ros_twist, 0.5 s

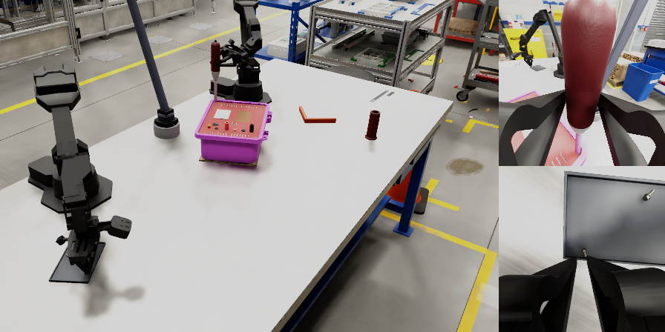R 375 -687 29, 1 0 -100, -65 76 -1, 12. L 112 166 260, -30 -92 -25, -95 32 -5, 34. Camera 1162 -1195 852, -47 72 -52, 83 56 3

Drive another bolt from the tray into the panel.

right_twist: {linear: {x: 0.000, y: 0.000, z: 0.000}, angular: {x: 0.00, y: 0.00, z: 0.00}}
right_gripper: {position: 0.012}
left_twist: {linear: {x: 0.000, y: 0.000, z: 0.000}, angular: {x: 0.00, y: 0.00, z: 0.00}}
left_gripper: {position: 0.024}
